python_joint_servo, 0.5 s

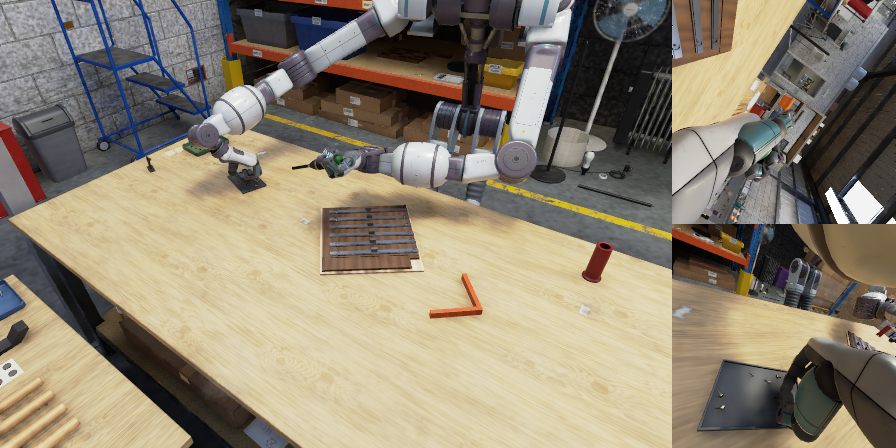R joints 51 53 -35 53 84 -108 -138, 546 -636 15, -5 -3 -100, -62 79 0, 0, tips 24 50 133, 29 64 135, 8 55 84. L joints 55 7 -85 90 -77 -67 -100, 634 -255 296, 43 -38 82, -89 -5 45, 0, tips 83 -118 98, 32 -53 94, 7 -46 85. Torso joints 525. Base. Camera 1591 313 844, -70 -39 -60, -47 88 -3
right.servo_j([0.895, 0.933, -0.610, 0.932, 1.466, -1.893, -2.412])
right.gripper.move(0.000)
right.move_thumb(0.024, 0.050, 0.133)
right.move_index(0.029, 0.064, 0.135)
right.move_middle(0.008, 0.055, 0.084)
left.servo_j([0.964, 0.127, -1.479, 1.568, -1.337, -1.164, -1.744])
left.gripper.move(0.000)
left.move_thumb(0.083, -0.118, 0.098)
left.move_index(0.032, -0.053, 0.094)
left.move_middle(0.007, -0.046, 0.085)
torso.move(0.525)
base.move(0.000, 0.000, 0.000)

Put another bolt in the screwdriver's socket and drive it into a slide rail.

right.servo_j([0.913, 0.923, -0.617, 0.904, 1.455, -1.898, -2.425])
right.gripper.move(0.001)
right.move_thumb(0.024, 0.043, 0.134)
right.move_index(0.026, 0.073, 0.136)
right.move_middle(0.008, 0.055, 0.093)
left.servo_j([0.963, 0.126, -1.477, 1.571, -1.333, -1.164, -1.747])
left.move_index(0.032, -0.053, 0.091)
left.move_middle(0.007, -0.049, 0.081)
